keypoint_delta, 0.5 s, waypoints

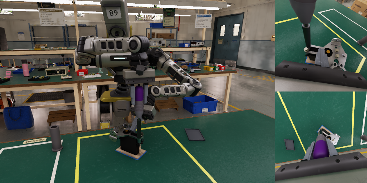R 4 224 649, 0 100 0, -96 0 -28, 36. L -21 371 696, -44 59 -67, -83 1 56, 0. Base. Camera 1234, 0 28 96, 100 1 0

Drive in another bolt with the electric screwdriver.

R501507499490500498509499503 L500507499502506503502506503 B500500500
